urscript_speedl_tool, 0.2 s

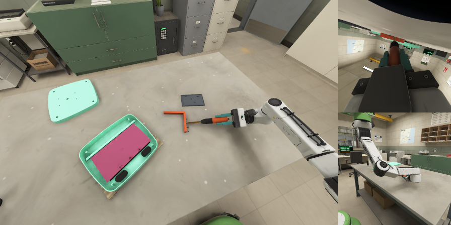R 268 543 315, -96 28 4, 9 43 -90, 30. Base. Head -20 56. Camera 1355, 0 83 56, 100 0 0

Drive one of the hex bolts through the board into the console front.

speedl(in_tool([0.000, 0.000, 0.000, 0.00, 0.00, 0.00]), a=5)
rq_move(255)
set_base([0.000, 0.000, 0.00])
set_head([0.00, 0.00])
